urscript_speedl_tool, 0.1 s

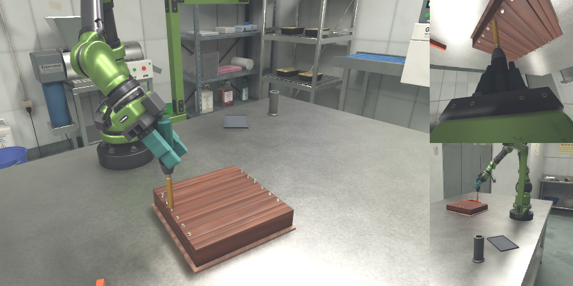R -78 254 512, 61 78 -13, 20 0 98, 33. Camera 432, -1 41 91, 100 2 0

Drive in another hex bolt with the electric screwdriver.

speedl(in_tool([0.000, 0.000, 0.000, 0.00, 0.00, 0.00]), a=5)
rq_move(254)
